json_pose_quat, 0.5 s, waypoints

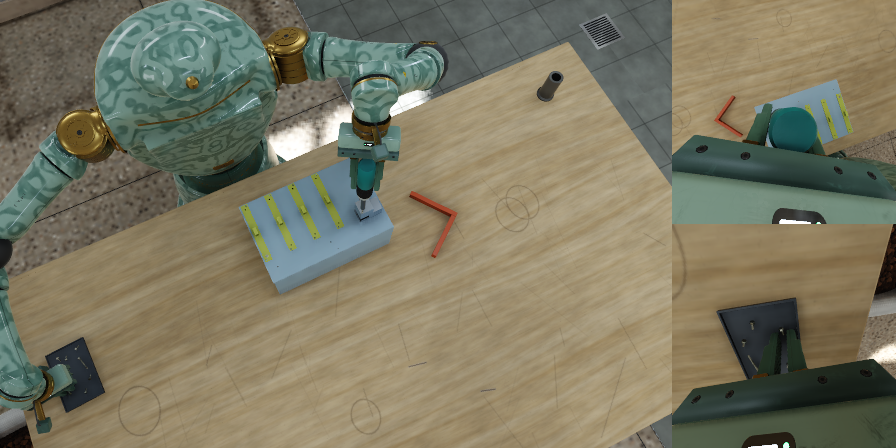R 547 -548 16, 0 0 -100, 13 -99 0, 10. L 506 238 379, 41 -23 -88, -50 -86 -1, 33. Base. Camera 864 8 1384, -29 13 -95, 43 90 0
{"right": {"position": [0.547, -0.548, 0.016], "rotation": [0.002, 0.998, 0.065, 0.001], "gripper": 0.010}, "left": {"position": [0.506, 0.238, 0.379], "rotation": [0.059, 0.936, -0.255, 0.234], "gripper": 0.033}, "base": [0.000, 0.000, 0.000]}

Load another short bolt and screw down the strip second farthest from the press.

{"right": {"position": [0.546, -0.548, 0.014], "gripper": 0.009}, "left": {"position": [0.506, 0.238, 0.378], "rotation": [0.059, 0.936, -0.254, 0.234], "gripper": 0.000}}
